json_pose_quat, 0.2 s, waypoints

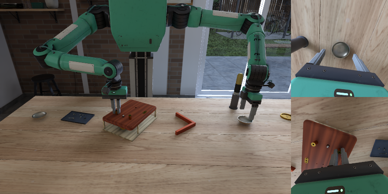R 509 -82 92, 1 1 -100, -1 -100 -1, 11. L 444 568 59, -1 0 -100, 100 0 -1, 93. Base. Camera 1284 92 537, -90 -4 -43, -4 100 -1
{"right": {"position": [0.509, -0.082, 0.092], "rotation": [0.003, -1.000, 0.003, -0.002], "gripper": 0.011}, "left": {"position": [0.444, 0.568, 0.059], "rotation": [0.003, -0.708, -0.706, 0.002], "gripper": 0.093}, "base": [0.000, 0.000, 0.000]}

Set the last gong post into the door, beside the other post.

{"right": {"position": [0.509, -0.082, 0.093], "gripper": 0.000}, "left": {"position": [0.445, 0.568, 0.058]}}
